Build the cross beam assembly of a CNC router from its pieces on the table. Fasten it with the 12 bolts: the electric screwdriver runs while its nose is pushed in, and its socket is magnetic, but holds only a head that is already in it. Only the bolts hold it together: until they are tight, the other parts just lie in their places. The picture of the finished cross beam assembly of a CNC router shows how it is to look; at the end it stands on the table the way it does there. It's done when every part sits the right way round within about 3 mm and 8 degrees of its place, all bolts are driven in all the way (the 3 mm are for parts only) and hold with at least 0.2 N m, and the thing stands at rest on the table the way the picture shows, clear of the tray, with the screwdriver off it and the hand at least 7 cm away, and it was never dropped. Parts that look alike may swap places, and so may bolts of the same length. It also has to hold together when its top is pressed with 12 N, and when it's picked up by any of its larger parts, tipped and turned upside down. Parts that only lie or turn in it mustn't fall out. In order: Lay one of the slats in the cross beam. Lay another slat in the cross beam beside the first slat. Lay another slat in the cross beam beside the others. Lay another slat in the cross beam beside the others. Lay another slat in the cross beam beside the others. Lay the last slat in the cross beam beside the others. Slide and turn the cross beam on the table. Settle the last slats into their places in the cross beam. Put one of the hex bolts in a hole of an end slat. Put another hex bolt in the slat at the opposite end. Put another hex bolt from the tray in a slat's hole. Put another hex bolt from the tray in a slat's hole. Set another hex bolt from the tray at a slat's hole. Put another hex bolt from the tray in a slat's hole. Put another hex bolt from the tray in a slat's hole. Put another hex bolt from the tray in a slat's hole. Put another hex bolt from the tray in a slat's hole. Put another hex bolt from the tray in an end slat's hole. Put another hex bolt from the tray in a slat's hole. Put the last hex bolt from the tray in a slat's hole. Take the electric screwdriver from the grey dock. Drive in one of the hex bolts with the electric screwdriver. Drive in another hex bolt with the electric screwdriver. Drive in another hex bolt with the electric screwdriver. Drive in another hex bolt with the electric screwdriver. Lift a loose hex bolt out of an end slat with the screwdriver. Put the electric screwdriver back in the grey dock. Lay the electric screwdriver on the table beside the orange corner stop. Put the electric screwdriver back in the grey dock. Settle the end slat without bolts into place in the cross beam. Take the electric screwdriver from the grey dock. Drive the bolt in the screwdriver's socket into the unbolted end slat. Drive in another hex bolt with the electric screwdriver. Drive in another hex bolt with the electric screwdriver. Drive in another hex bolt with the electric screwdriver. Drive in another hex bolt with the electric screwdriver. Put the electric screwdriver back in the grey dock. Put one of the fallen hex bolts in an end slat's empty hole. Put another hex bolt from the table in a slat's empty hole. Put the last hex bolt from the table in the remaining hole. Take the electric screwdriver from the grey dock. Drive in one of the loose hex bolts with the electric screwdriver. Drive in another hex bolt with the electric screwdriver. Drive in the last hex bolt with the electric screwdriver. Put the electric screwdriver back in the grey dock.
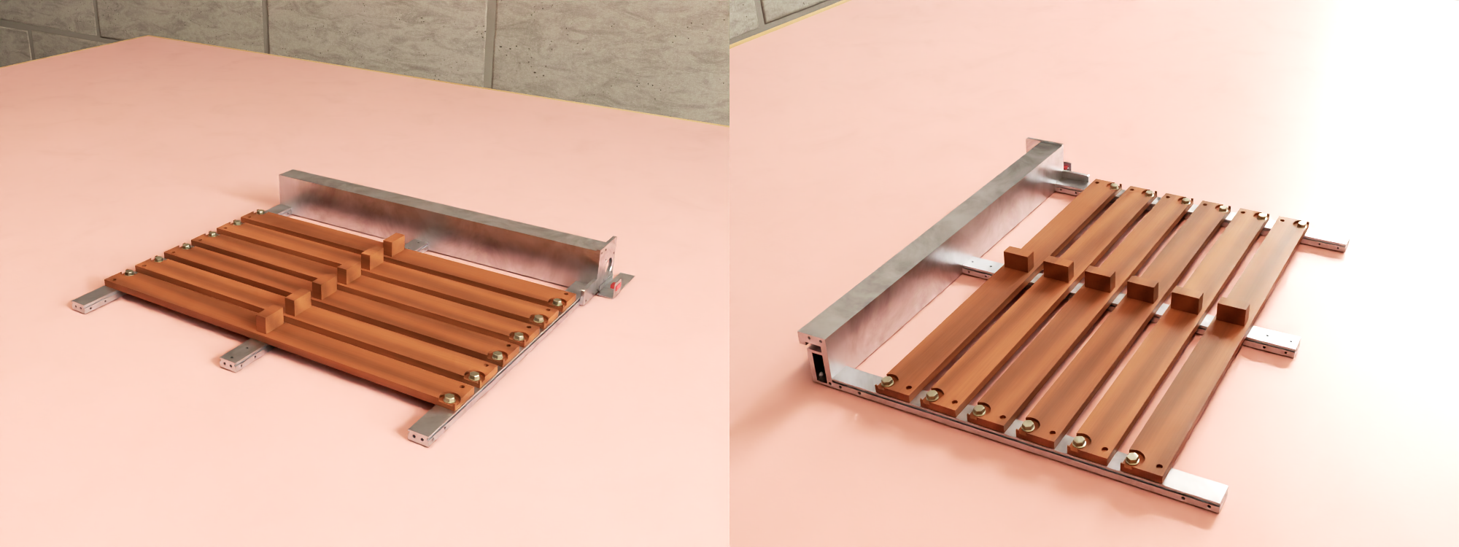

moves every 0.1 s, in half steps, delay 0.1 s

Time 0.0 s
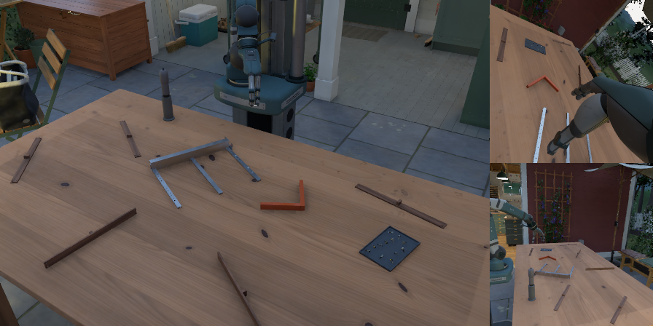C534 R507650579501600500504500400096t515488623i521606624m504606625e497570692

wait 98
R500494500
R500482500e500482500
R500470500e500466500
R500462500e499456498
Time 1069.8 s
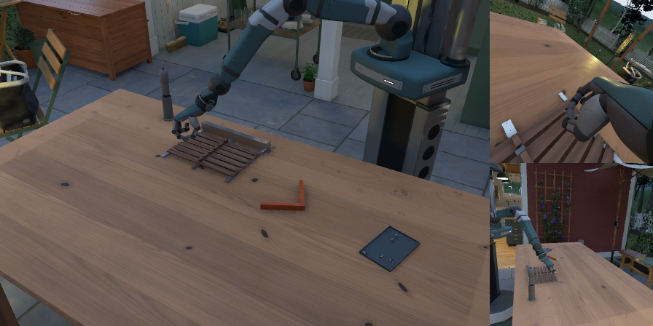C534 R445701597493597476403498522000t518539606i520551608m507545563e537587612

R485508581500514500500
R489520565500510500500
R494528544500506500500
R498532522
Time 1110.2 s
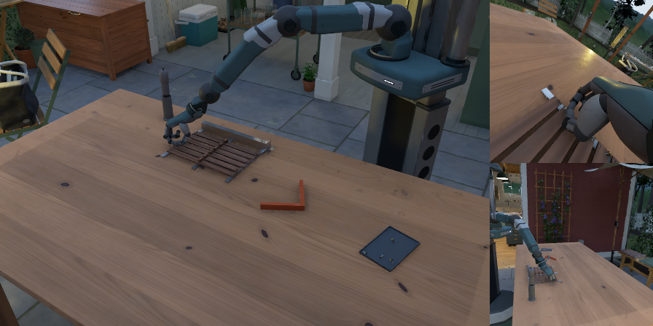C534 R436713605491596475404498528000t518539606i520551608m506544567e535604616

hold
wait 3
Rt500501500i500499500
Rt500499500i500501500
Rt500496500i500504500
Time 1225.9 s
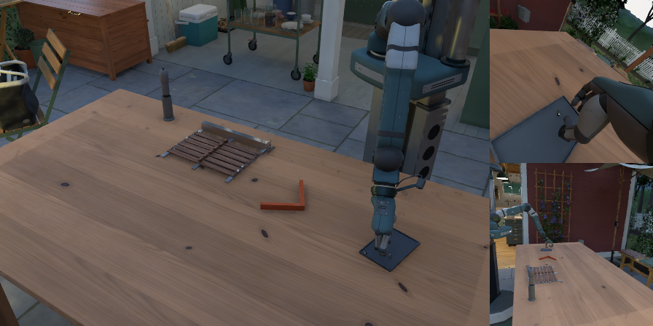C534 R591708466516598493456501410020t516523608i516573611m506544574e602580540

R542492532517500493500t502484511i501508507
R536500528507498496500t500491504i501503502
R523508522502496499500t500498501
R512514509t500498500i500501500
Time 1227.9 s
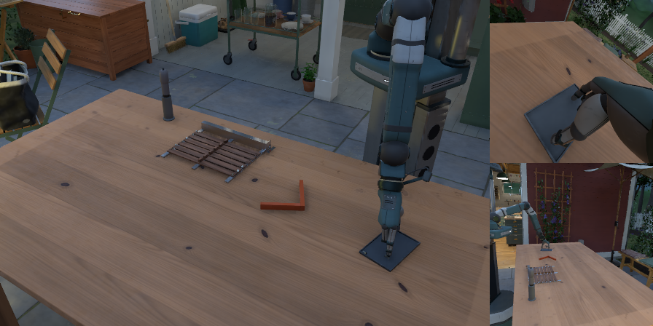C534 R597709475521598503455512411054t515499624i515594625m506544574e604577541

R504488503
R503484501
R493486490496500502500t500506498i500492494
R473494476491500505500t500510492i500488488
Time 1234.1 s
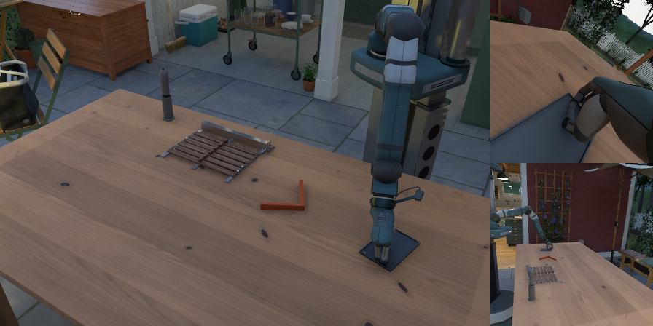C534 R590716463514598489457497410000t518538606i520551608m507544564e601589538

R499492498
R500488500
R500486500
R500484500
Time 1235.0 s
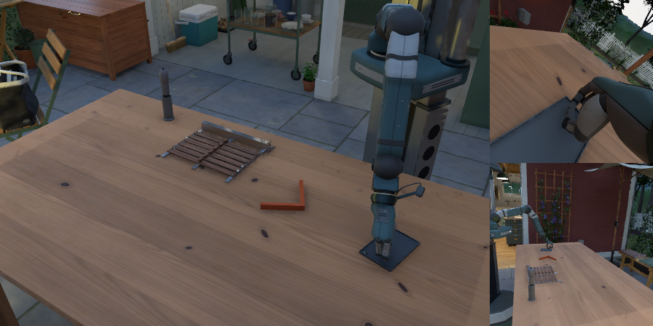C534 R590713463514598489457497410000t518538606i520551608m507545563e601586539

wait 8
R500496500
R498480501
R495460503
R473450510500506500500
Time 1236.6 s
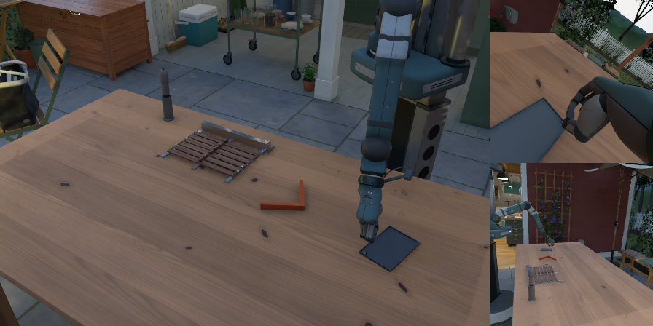C534 R575701469514598487447496415000t518538606i520551608m507545563e594575544

R409502554502520499500
R410500557502520499500
R411498562499522498500
R415500566499522498500
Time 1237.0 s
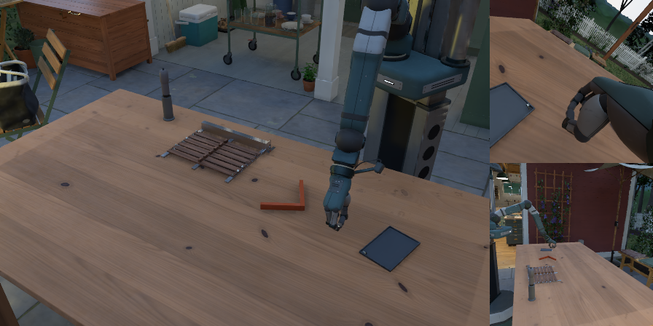C534 R559701480513598485436497423000t518538606i520551608m507545563e587573548

R416500568500522500500
R419500569500520500500
R424500570500522500500
R426500574499522498500
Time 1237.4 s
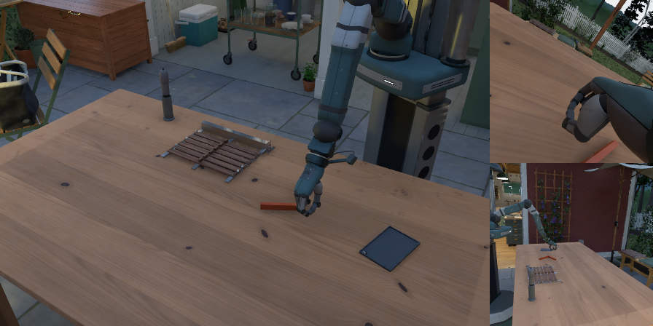C534 R541701494511598483424497435000t518538606i520551608m507545563e577571554

R428502577499522498500
R433502582499522498500
R436500584499522498500i501495497
R438500588500522500500
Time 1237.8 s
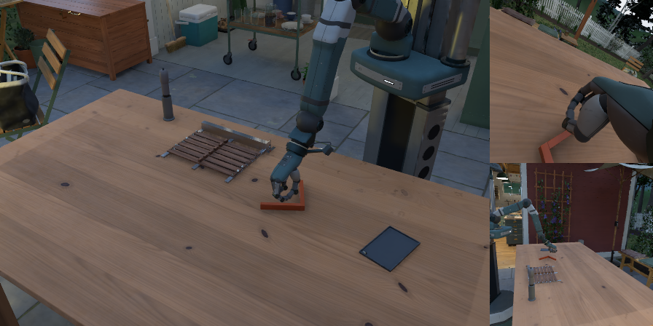C534 R527701511509598480414498449000t518538606i520551608m507545563e568570562

R439502590500522500500
R441500593500524500500
R446500597500524500500
R450498597500524500500
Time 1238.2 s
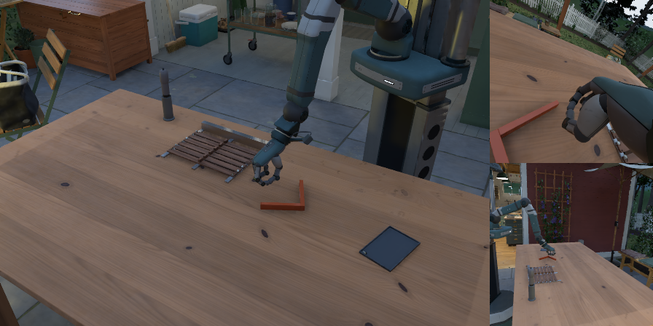C534 R514701530506597478407498464000t518538606i521551608m507545563e560569572

R455498597500524500500
R461500601500524500500
R465502603500524500500
R469502603500524500500
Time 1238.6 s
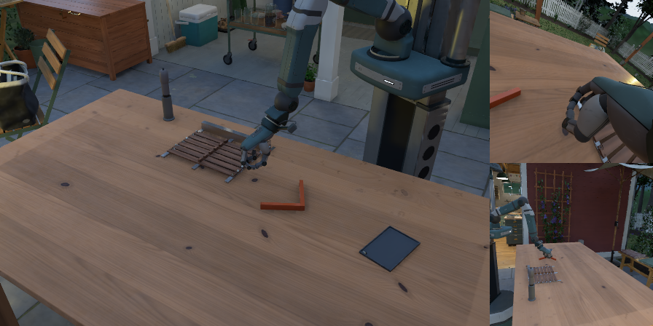C534 R505701551503597476402498481000t518538606i521551608m507545563e554567582

R474500603500522500500
R481502599500520500500t501505498
R484506593501520502500
R491516575502516499500
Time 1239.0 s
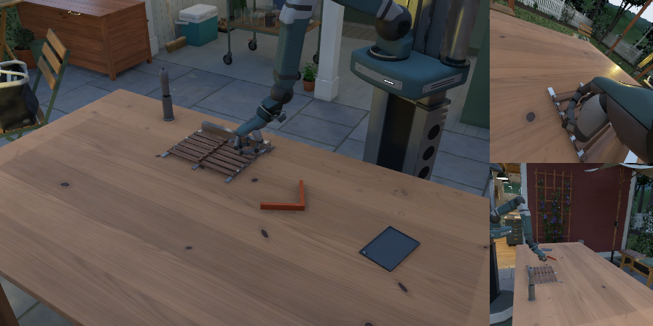C534 R500702571498597475400498498000t518538606i521551608m507545563e549566594

R495526555502510499500
R496530531501506502500
R498530513
R497520504
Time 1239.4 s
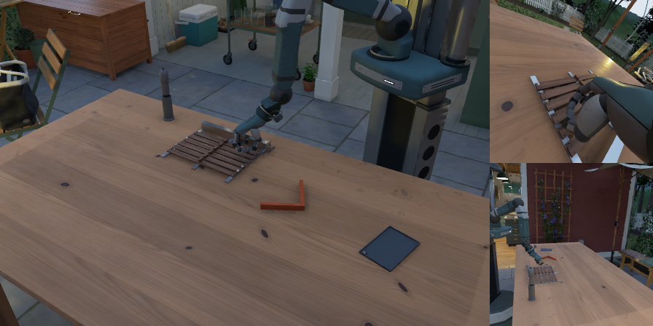C534 R499708581497597476400498505000t518538606i521551608m507545563e545572600

hold
hold
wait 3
Rt502504498
hold
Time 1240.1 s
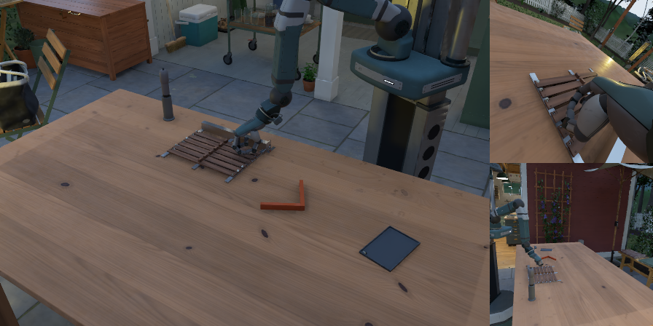C534 R499709581497597476400498505000t518538606i521551608m507545563e544573600

hold
hold
hold
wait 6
R503502489500498500500
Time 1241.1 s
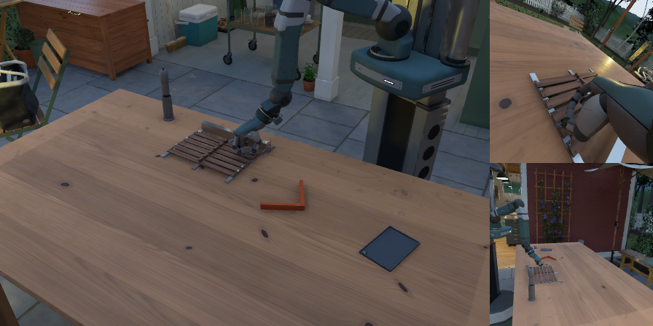C534 R499709581497597476400498505000t519538606i521551608m507545563e544573600

R506506474499494498500
R505512472
R501518481500496500500
R500516491
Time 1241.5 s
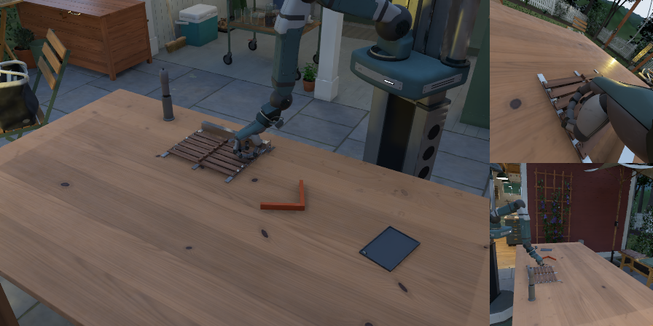C534 R500711577498597476400498502000t519538606i521550608m507545563e544574597

R500508496
R502504499
hold
R500502500
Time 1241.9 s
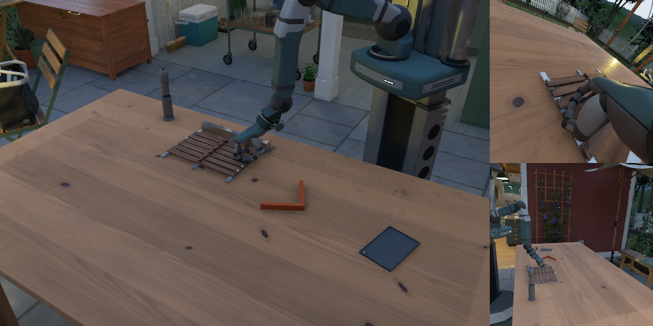C534 R500713576498597476400498501000t519538606i521550608m507545563e544576596

hold
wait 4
R500498500
hold
hold
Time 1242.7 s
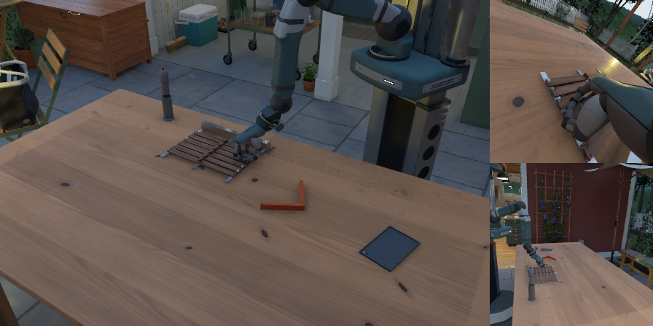C534 R500713576498597476400498501000t519538606i521550608m507545563e544576596

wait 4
R501500502t501504498i500496497
Rt500501499i500499499
R500500500t500499500i500501500
Rt500496500i500503500
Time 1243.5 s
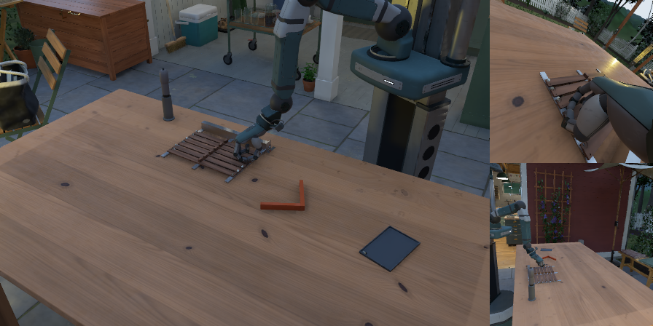C534 R500713576498597476400498501000t519538606i521551608m507545563e544576596

Rt500495501i500505501
Rt499498500i499507500m500499504
Rt499500500m500498507
Rt499501500m500498507
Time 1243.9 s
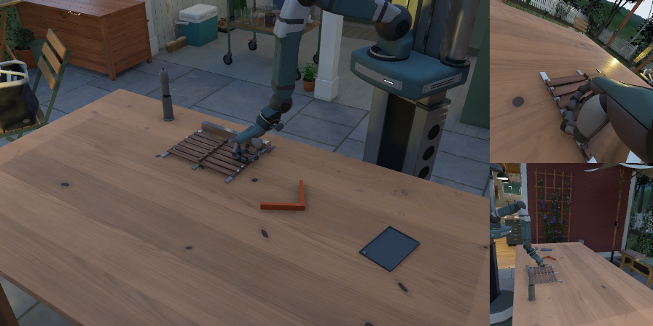C534 R500713576498597476400498501001t518535606i520557608m507544565e544576596

Ri498501500m500500506
Rm500501504
Rm500501503
hold
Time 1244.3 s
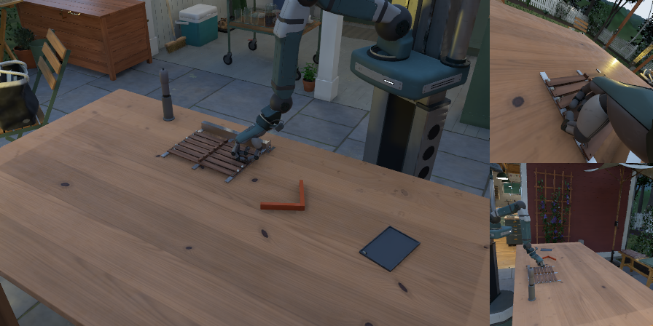C534 R500713576498597476400498501001t518535606i518559608m507543573e544576596

hold
R500496500
R500492500
R501492502
R501494506t500504500i501495500
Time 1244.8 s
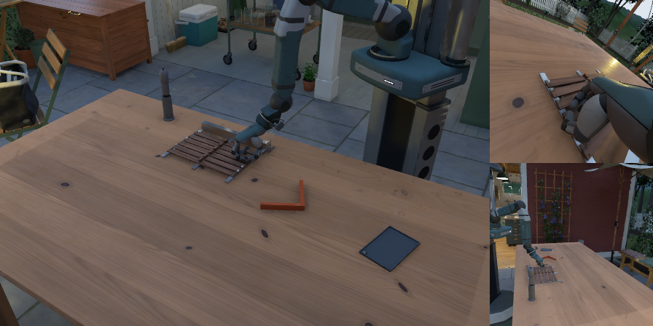C534 R500712576498597476400498501001t518535606i518559608m507544574e544575596

R500494513500504500500
R500496521t500504500
R500502521500504500500i500496500
R501506518500504500500t500503500
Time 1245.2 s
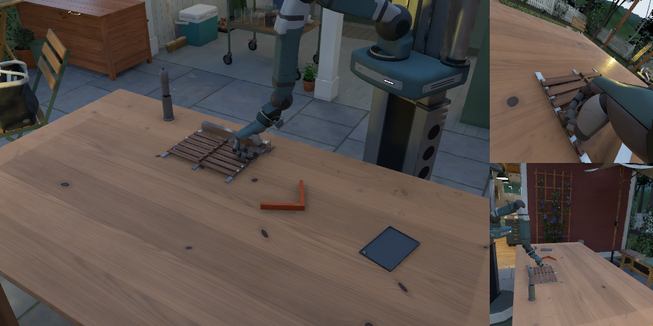C534 R500711579497597476400498503000t518539606i519554608m507544574e544574598

R500506509t500503500
Rt500500499
Rt500501499i500497499m500500499
Rm500500497
Rt500502499
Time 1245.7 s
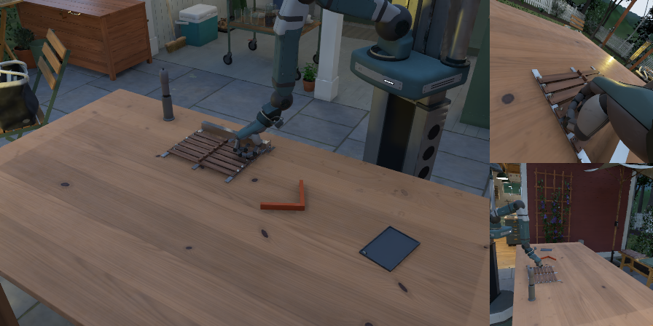C534 R500712581497597476400498505000t518540606i519552608m507544573e543575599

Rm500500497
hold
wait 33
R500502500
R500506500
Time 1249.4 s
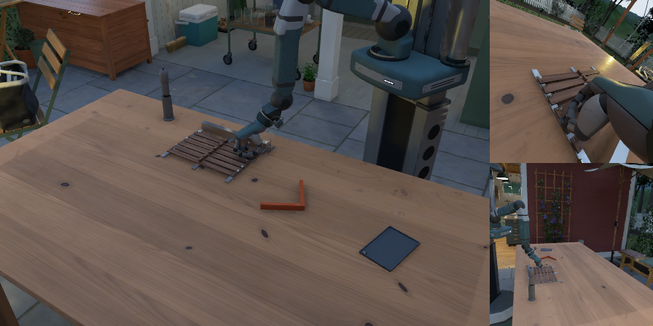C534 R500712581497597476400498505000t518540606i519551608m507544570e543575599

R499506498
R500506496
R501504493500498500500
R501502493
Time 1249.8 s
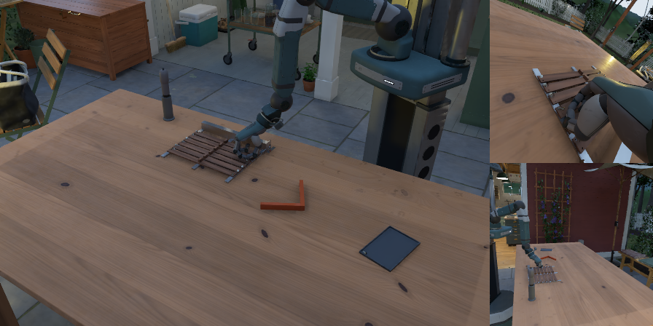C534 R500713580497597476400498505000t518540606i519551608m507544570e543576599

R501500493
R501498493500498500500
R501498493
R501498493
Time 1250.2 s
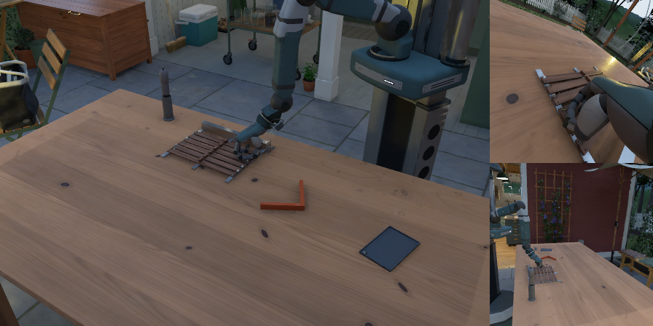C534 R500713579497597476400498503000t517540606i519551608m507544570e543576598

R501498493500498500500
R499498494i500499499
R500494496
R500488500
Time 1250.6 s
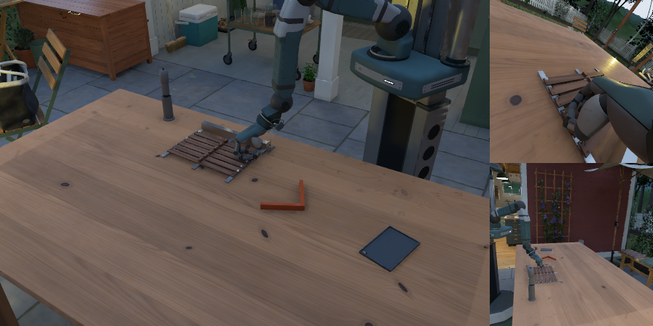C534 R500713577498597476400498502000t517541606i519550608m507544570e544576597

R499484510500502500500
R496482522500506500500
R495486525
hold
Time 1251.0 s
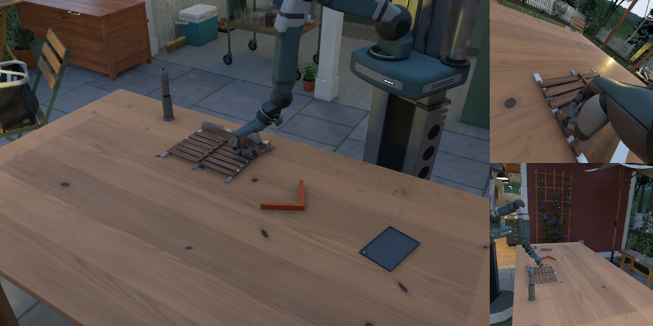C534 R499709581497597476400498505000t517541606i519550608m507544570e544573599

hold
hold
hold
hold
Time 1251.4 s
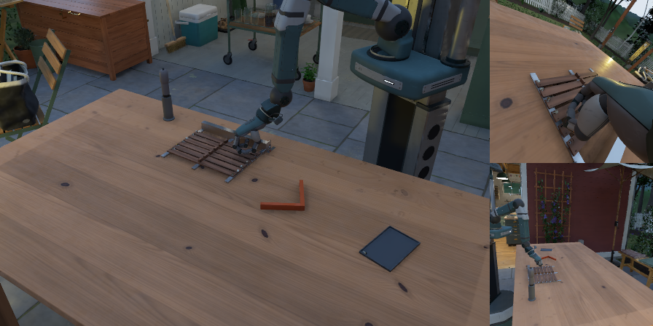C534 R499709581497597476400498505000t517541606i519550608m507544570e544572600

hold
hold
hold
R501500502
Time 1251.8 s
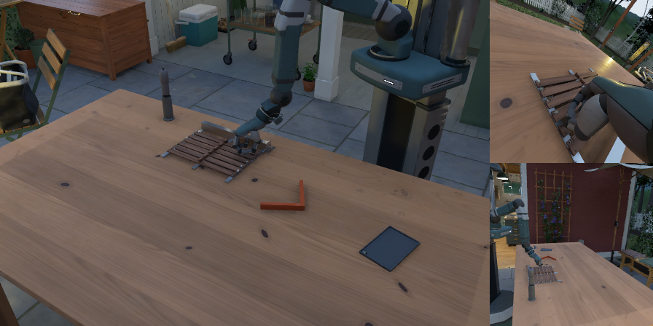C534 R499709581497597476400498505000t517541606i519550608m507544570e544572600

hold
hold
hold
hold
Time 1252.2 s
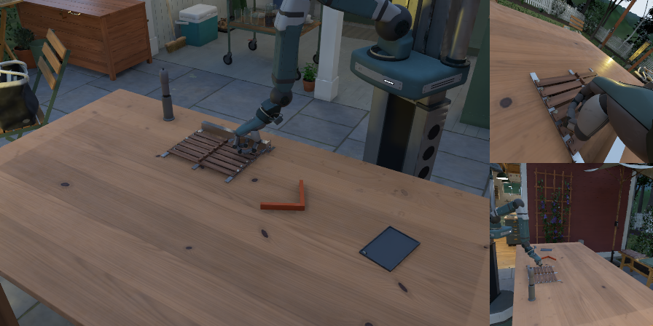C534 R499709582497597476400498505000t517541606i519550608m507544570e544572600

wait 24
R500488500i500500499
R499470498t500497500i499505500m500500502
R501454481500496500500t500493501i499509500m500500504
R504448457500490500500t500492501i499509500m499500504
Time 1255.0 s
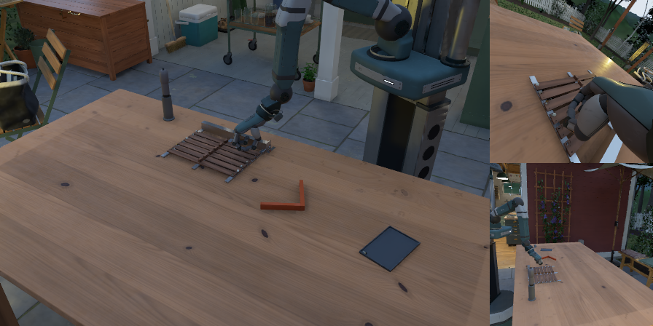C534 R499703580497597476400498504000t517538606i519555607m507543571e547567600

R509462432502484499500
R512482412502480499500
R518496402502476499500m500500501
R523498399502476499500
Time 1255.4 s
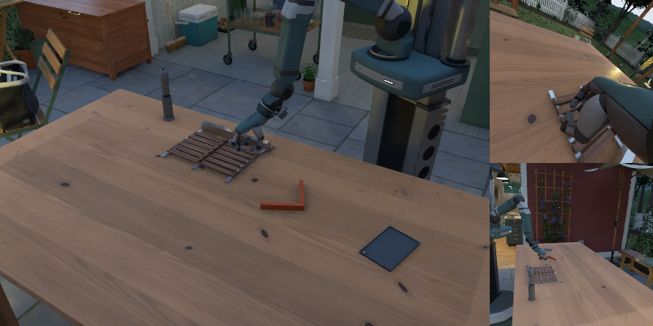C534 R501698566500597477400498491004t517533606i518561607m506544574e551563594

R528498401500476500500
R533498401501476502500
R537500400500476500500
R542502400500478500500
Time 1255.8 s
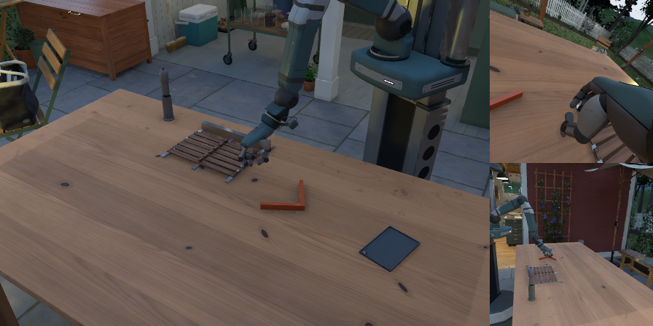C534 R508698545504598479404498473004t517533606i518561608m506543574e556564583

R545502406500478500500
R548500408501476502500
R552498411501476502500
R556498413500478500500
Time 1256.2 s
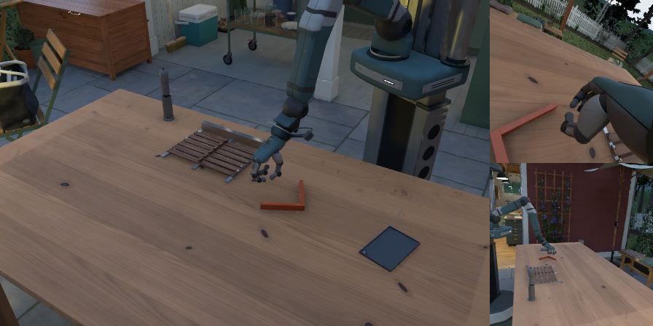C534 R517698525507598481410498457004t517533606i518561608m506543574e562566572

R559500416502478499500
R562498417500478500500
R567500418500478500500
R569500422500478500500
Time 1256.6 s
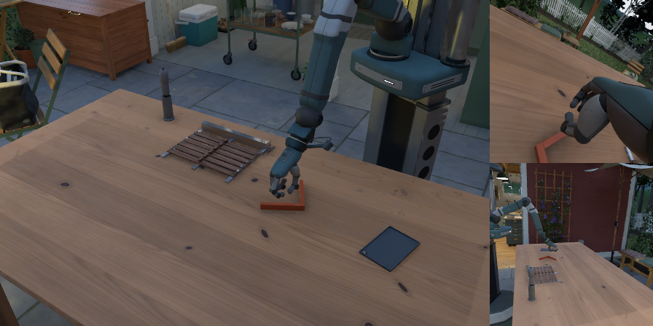C534 R532698505510598484419498441004t517533606i518561608m506543574e571567561

R571500425500478500500
R575502428500478500500
R577502431500480500500
R581502436500480500500
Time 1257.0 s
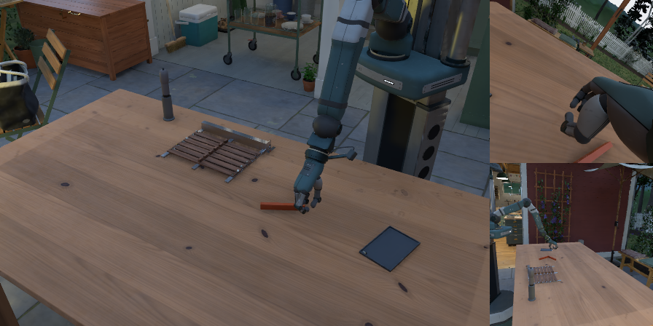C534 R545698491511598486428498430004t517533606i518561608m506543574e578569556

R583500439500480500500
R585498443500480500500
R582498446500482500500
R576502455500484500500
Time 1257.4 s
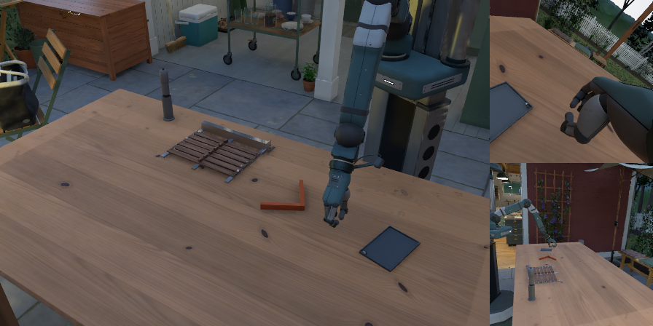C534 R563698478513598489440499420004t517533606i518561608m506543574e587570550

R566504462498486501500
R556510470499490498500
R540516478499494498500
R522520486500496500500
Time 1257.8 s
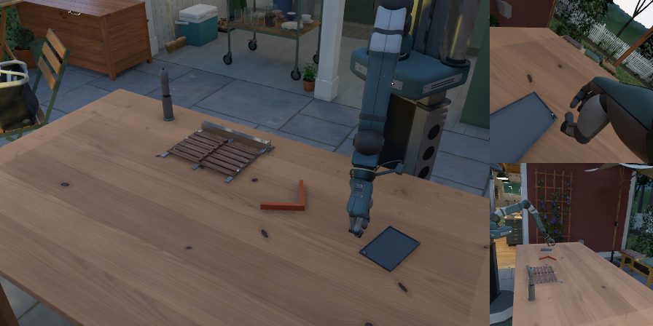C534 R576700471514598490447499415004t517533606i518561608m506543574e594573546

R508518493
hold
hold
R501500502
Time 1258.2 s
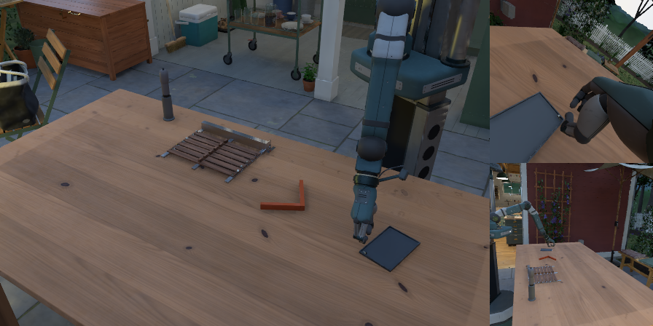C534 R577703470514598490449499414004t517533606i518561608m506543574e595576544

hold
hold
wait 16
R490508499498502501500
R478518496498504501500
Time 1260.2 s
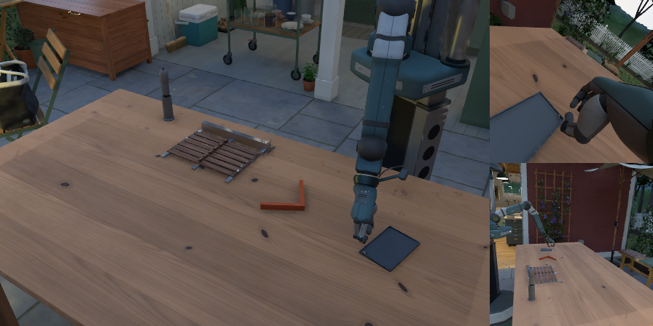C534 R577703470514598490448498414004t517533606i518561608m506543574e595576544

R478524496
R489526497
R498520501
hold
